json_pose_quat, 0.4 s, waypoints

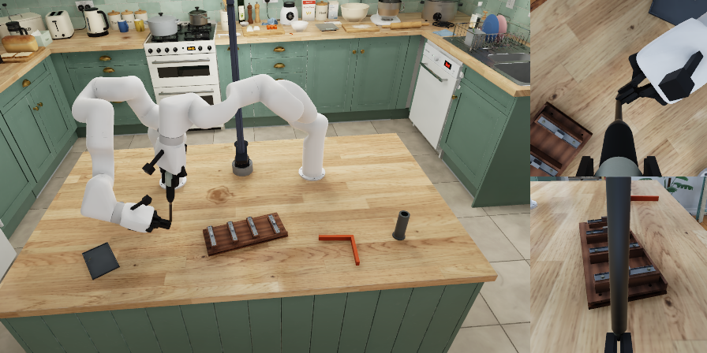R 453 -292 104, 0 91 -41, 100 0 -1, 2. L 454 -230 308, 2 -19 -98, -60 -78 14, 34. Camera 1444 44 1028, -80 4 -60, 7 100 -3
{"right": {"position": [0.453, -0.292, 0.104], "rotation": [0.386, -0.597, -0.592, -0.381], "gripper": 0.002}, "left": {"position": [0.454, -0.230, 0.308], "rotation": [0.089, 0.944, -0.316, 0.043], "gripper": 0.034}}

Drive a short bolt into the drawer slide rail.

{"right": {"position": [0.453, -0.292, 0.107], "rotation": [0.385, -0.597, -0.592, -0.381], "gripper": 0.000}, "left": {"position": [0.454, -0.230, 0.309], "gripper": 0.000}}
